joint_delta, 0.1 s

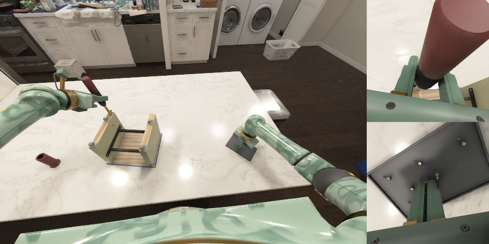R joints 22 39 -34 80 71 -95 110, 420 -353 16, 0 0 -100, -89 -46 0, 2. L joints 43 59 -43 103 70 -51 27, 581 301 295, 73 -31 -61, -39 -92 0, 29. Torso joints 410. Base. Camera 116 -8 680, 61 -6 -79, -11 -99 0

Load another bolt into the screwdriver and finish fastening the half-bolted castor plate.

R502504501511508488508499 L501499498498502497499471
